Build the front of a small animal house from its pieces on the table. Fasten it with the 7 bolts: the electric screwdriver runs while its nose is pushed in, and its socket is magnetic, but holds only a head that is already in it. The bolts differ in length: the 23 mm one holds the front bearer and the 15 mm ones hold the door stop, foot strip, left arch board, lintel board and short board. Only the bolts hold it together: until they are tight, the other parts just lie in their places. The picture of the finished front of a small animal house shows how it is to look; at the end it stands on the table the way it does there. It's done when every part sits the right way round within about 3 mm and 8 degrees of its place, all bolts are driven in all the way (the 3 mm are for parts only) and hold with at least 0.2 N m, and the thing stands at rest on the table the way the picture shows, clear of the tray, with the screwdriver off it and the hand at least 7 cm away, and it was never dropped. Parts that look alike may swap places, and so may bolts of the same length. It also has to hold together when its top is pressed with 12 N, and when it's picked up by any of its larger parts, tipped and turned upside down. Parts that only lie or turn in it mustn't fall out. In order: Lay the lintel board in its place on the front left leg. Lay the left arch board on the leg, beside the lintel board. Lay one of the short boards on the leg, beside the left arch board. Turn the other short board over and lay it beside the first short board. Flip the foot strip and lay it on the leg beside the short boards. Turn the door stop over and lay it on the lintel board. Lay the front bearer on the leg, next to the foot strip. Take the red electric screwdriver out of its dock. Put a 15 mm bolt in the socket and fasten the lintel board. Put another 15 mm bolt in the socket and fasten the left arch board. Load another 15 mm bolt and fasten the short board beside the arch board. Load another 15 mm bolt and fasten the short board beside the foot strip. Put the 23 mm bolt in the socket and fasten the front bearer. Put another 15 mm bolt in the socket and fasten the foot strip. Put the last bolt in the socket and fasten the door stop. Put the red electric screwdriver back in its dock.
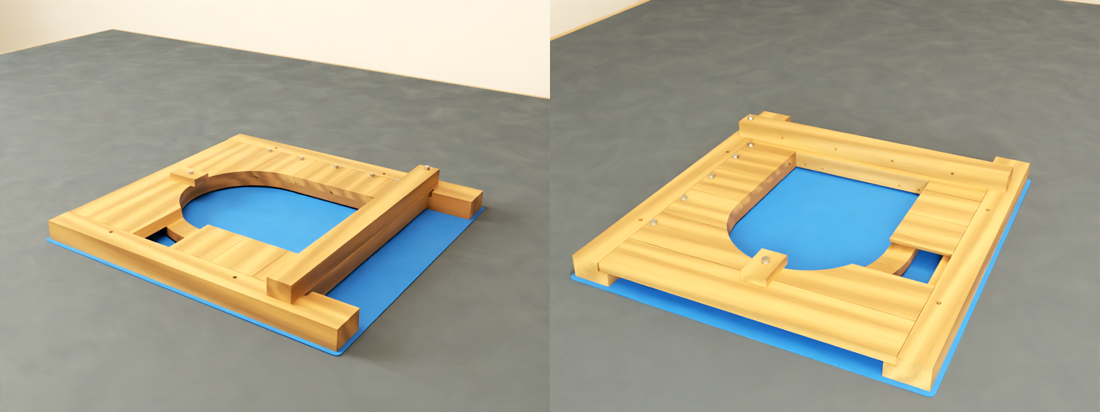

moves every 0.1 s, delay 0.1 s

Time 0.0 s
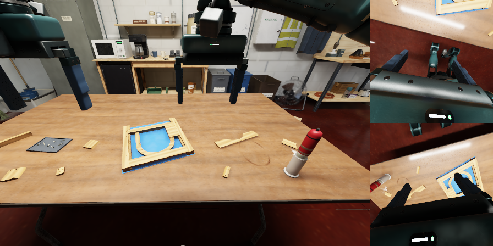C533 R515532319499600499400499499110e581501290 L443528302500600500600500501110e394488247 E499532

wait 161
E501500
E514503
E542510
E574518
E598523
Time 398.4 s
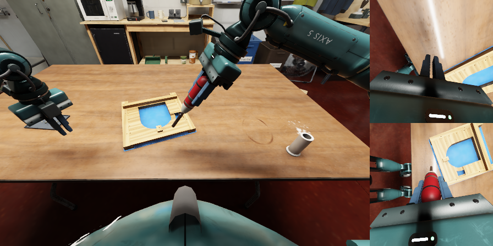C544 R508553325449586499481490598034e600530296 L406584322500600500550500586008e372540256 E500544

hold
hold
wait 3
B502503500
B505507500
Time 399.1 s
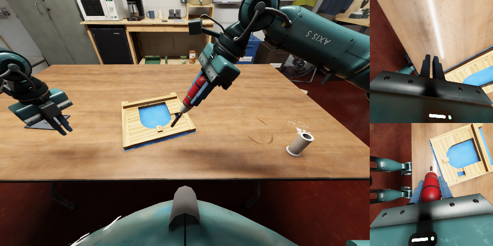C544 R508553325449586499481490598034e600530296 L406584322500600500551500586008e372540256 E500544

B509513500
B512517500
R499499500 B515521500
B517525501
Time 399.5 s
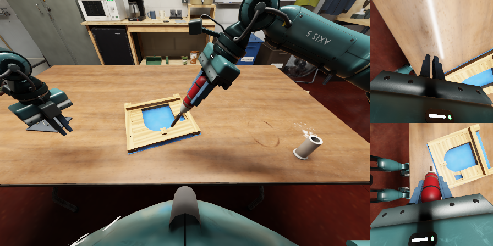C544 R508553325449586499481490598034e601530295 L406584322500600500551500586008e373540255 E500544

B520529501
B522532500
B523534500
B524535500
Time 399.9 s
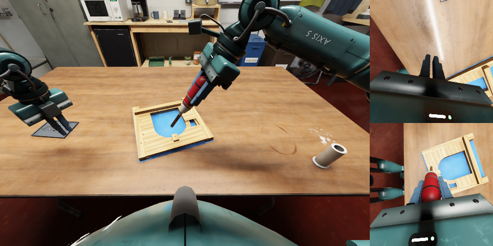C544 R508553325449586499481490598034e602530294 L406584322500600500551500586008e374540255 E500544

B525536500
B526537500
B526537501
B525536501
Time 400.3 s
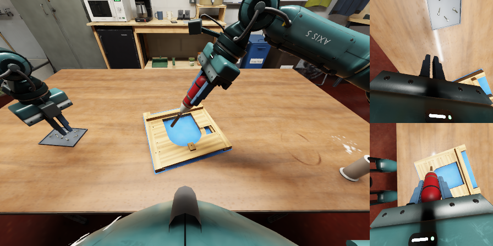C544 R508553325449586499481490598034e602530294 L406584322500600500551500586008e374540255 E500544

B523534501
B521531500
L500499499 B520528500
B518525500
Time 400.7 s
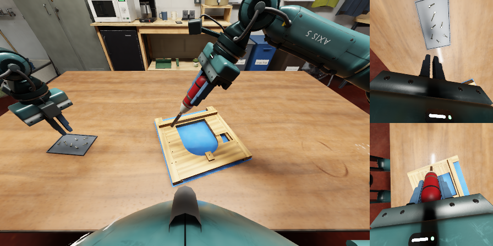C544 R508553325449586499481490598034e602530295 L406584322500600500551500586008e374540255 E500544

B515521500
B512517500
B509513500
B505508500
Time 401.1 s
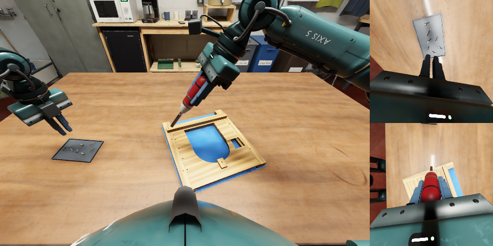C544 R508553325449586499481490598034e601530295 L406583322500600500551500586008e373540255 E500544

hold
hold
hold
hold
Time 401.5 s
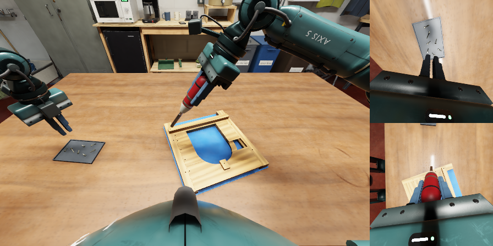C544 R508553325449586499481490598034e600530296 L405583322500600500551500586008e372540256 E500544

hold
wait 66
L500503499
L500508499
L500517497
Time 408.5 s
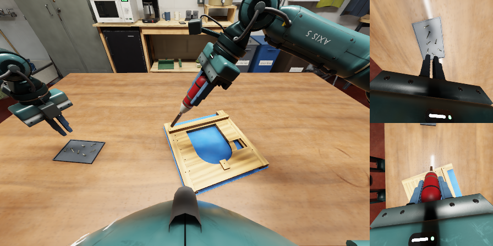C544 R508553325449586499481490598034e600530296 L406584322500600500551500586008e372540256 E500544

L499526496500501500500
L499531495
L499531495
L500524495
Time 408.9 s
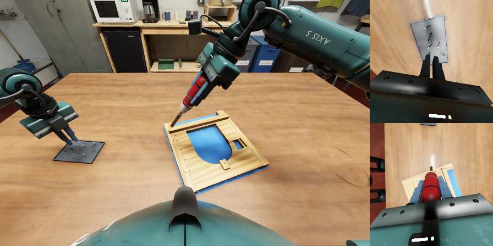C544 R508553325449586499481490598034e600530296 L405596320500600500551500586008e371542254 E500544

L500515498
L500507499
hold
hold
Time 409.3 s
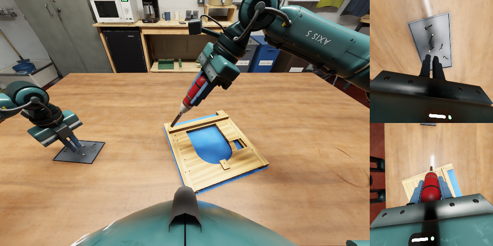C544 R508553325449586499481490598034e600530296 L405602319500600500551500586008e371543252 E500544

L500500500
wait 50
L501501500
L502503499500501500500
L503507498
L504512498
L505513498
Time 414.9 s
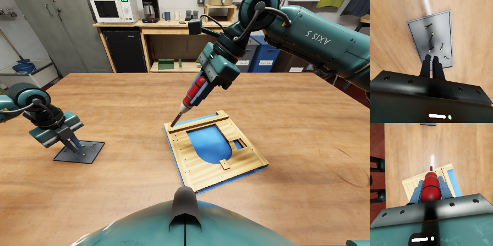C544 R508553325449586499481490598034e600530296 L406603318500600500552500585008e371544253 E500544

L504511498
L502508499
L501505500
L501503500
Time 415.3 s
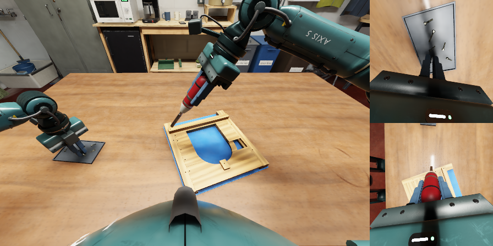C544 R508553325449586499481490598034e600530296 L408608318500600500552500585008e371545253 E500544

hold
L500500500
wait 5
L500501500
hold
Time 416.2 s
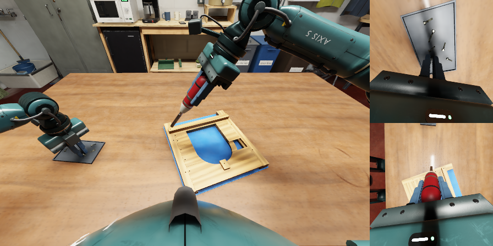C544 R508553325449586499481490598034e600530296 L408609318500600500552500585008e371545253 E500544

L500502500
hold
L500501500
L500501500
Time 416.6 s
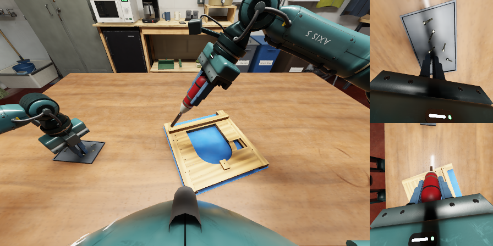C544 R508553325449586499481490598034e600530296 L408610318500600500552500585008e371545253 E500544

L500502501
hold
L500500500
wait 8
L500500500500501501500
L500500499500501501503
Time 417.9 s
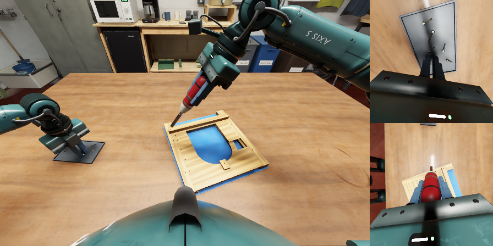C544 R508553325449586499481490598034e600530296 L408610318500600500552500585008e371545253 E500544

L500500499500500500503
L500500499500500500503
L500500500500500500496
hold
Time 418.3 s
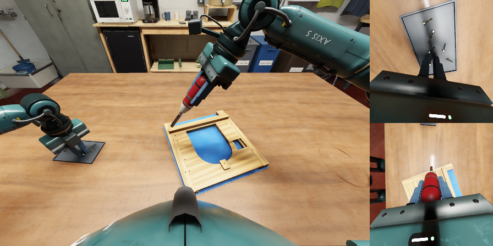C544 R508553325449586499481490598034e600530296 L408610318500600500553500585011e371545253 E500544

hold
hold
hold
hold
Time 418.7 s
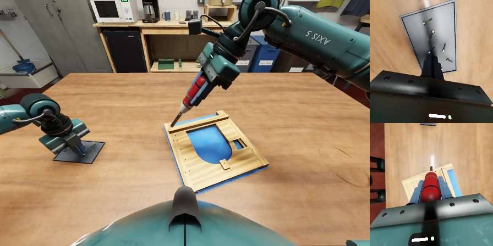C544 R508553325449586499481490598034e600530296 L408610318500600500553500585003e371545253 E500544

L501500499
L502500498
L502500498
L501500499500500500495
hold
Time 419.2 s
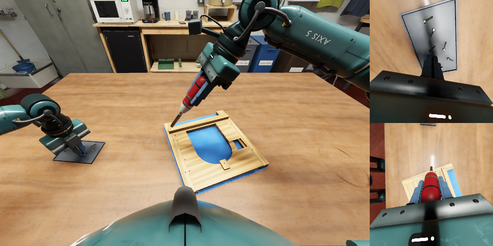C544 R508553325449586499481490598034e600530296 L408610317500600500553500585003e371545253 E500544

hold
hold
hold
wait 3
Le501514498
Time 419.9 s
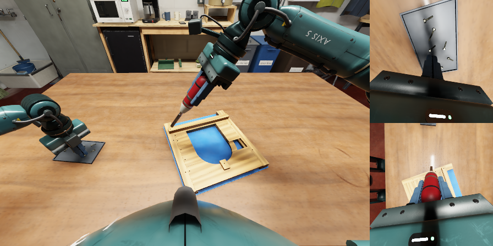C544 R508553325449586499481490598034e600530296 L408610317500600500553500585001e371545253 E500544

hold
hold
hold
hold
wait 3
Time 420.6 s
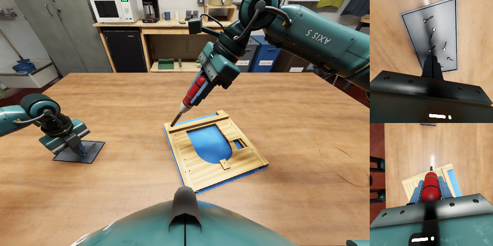C544 R508553325449586499481490598034e600530296 L408610317500600500553500585001e371549253 E500544

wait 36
L500497500
L500493500
L503486501
L507481501500499498500
L515479501500497495500
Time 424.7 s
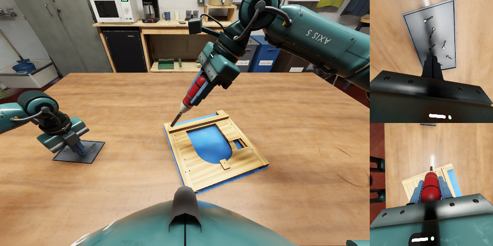C544 R508553325449586499481490598034e600530296 L409606318500600500553500585001e371548253 E500544

L524479502500495492500
L535483503499493488500
L544487503498491485500
L549488504498490483500
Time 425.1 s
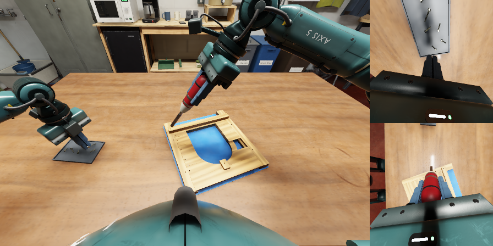C544 R508553325449586499481490598034e600530296 L419598318511599500546494589001e372548256 E500544

L551489504497490482500
L551489504497491482500
L550489505496491483500
L550488505495491483500
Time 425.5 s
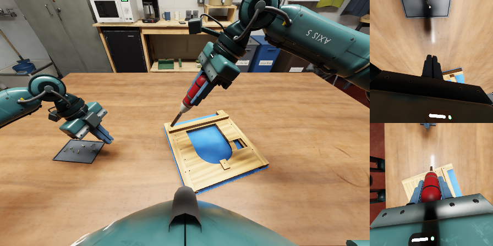C544 R508553325449586499481490598034e600530296 L441593320536593500530488595001e375551262 E500544

L549488505495491482500e509507514
L549488505495491482500
L550488506495492483500
L549489506494493484500
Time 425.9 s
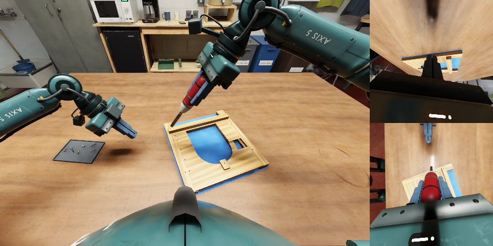C544 R508553325449586499481490598034e600530296 L463588322559581499514491599001e380556269 E500544

L546490506494493485500
L538494505495494487500
L530498503497496491500
L519501501498498495500
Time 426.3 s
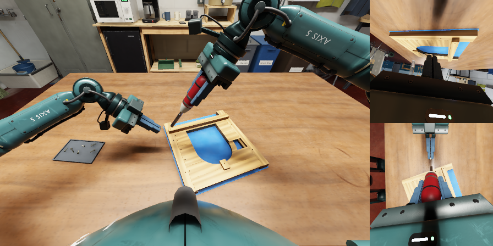C544 R508553325449586499481490598034e600530296 L483584325575566499503498600001e387562276 E500544

L510502500
L505502500500500499500
hold
hold
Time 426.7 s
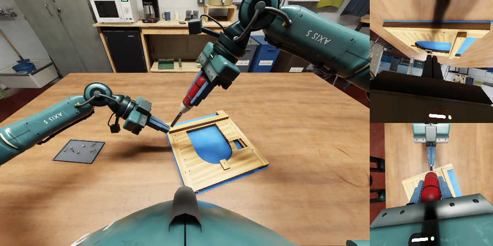C544 R508553325449586499481490598034e600530296 L489584325579562500501500600001e389564278 E500544

L499499500
hold
L500500500
hold
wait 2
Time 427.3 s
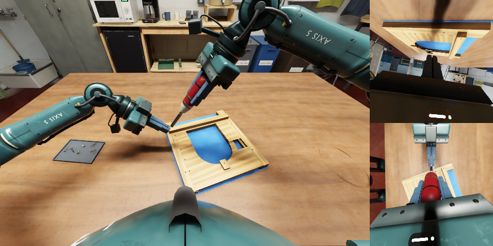C544 R508553325449586499481490598034e600530296 L489584325579562500501499600001e389564278 E500544

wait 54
L501500500
L502500500
L503498500
L504496500
L504497500
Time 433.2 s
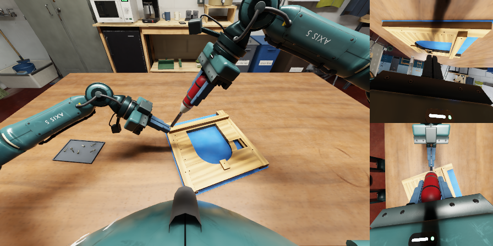C544 R508553325449586499481490598034e600530296 L490584325579562500501499600001e390564278 E500544

L502498500
L501497500
L502496500
L503495500
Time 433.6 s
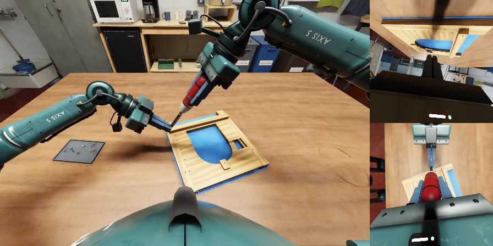C544 R508553325449586499481490598034e600530296 L491583325579562500501499600001e390564279 E500544

L503494500
L503495500
hold
hold
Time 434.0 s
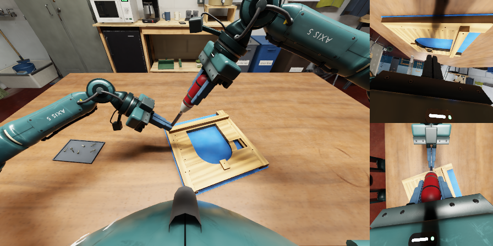C544 R508552325449586499481490598034e600529296 L492582325578563500501500600001e391563280 E500544

hold
L501498500
L500500500
L499501500
L499501500
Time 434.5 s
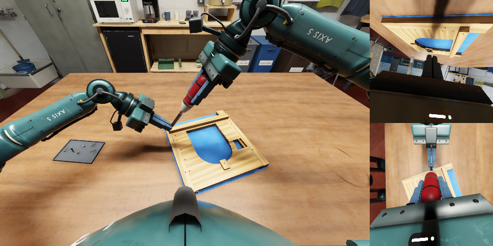C544 R508553325449586499481490598034e600529296 L491582325578562500501499600001e391564280 E500544

hold
hold
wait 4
Le505514498
hold
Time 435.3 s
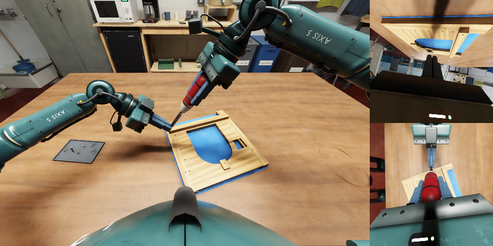C544 R508553325449586499481490598034e600530296 L491583325579562500501499600001e391564280 E500544

hold
hold
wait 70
L500500500500500500514
L500500500500500500505
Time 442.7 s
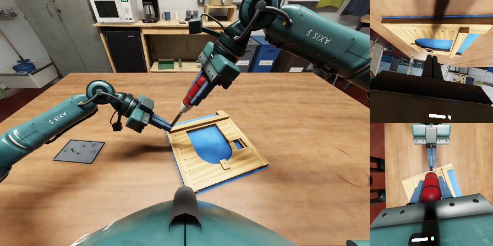C544 R508553325449586499481490598034e600530296 L491583325579562500501499600001e392567279 E500544

L500500500500500500507
hold
hold
hold
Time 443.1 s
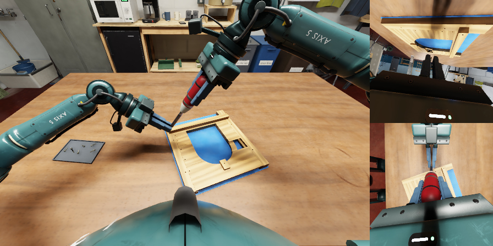C544 R508553325449586499480490598034e600530296 L491583325578562500501499600007e392567279 E500544

hold
R501497500 L498499499
R502496498500500499500 L493497499
R503496495500500497500 L485495499499499502500
R503497490501499495500 L476497498498498505500
R502500485501498492500 L467500498496496509500
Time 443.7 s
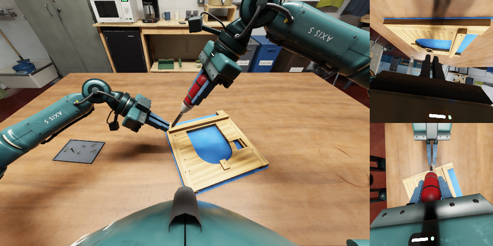C544 R508552324451587499480490598034e600529296 L488581325578563500500500600007e390566278 E500544

R500504481501497490500 L460504497494494512500
R498507478501497488500 L455508497493493515500
R497509476501497487500 L453512496493492516500
R497510475501497487500 L452513496494492517500
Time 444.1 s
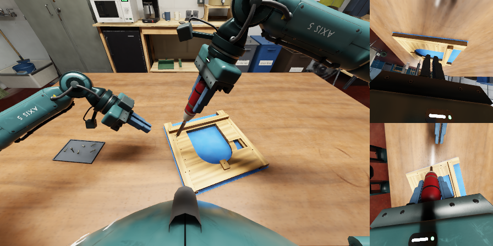C544 R508554317464593499475492597034e597524297 L471583324566575500491507599007e383560272 E500544

R498510476501497487500 L452514496494492517500
R499510476500497487500 L452514496495491517500
R499510477500497488500 L452513495495490517500
R500510480500497489500 L453511494496490517500
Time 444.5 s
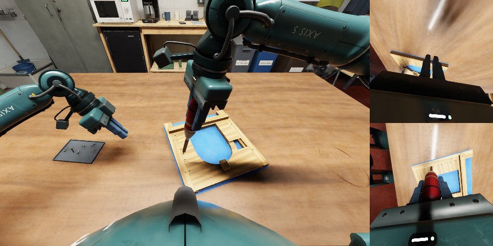C544 R507559306484599499470497595034e589520299 L450589322545589501476511596007e378554266 E500544

R500510485500498491500 L453511495496490517500
R500509490500499494500 L453512495497490517500
R499506494 L454512495498490516500
R499504498 L457512495498490515500
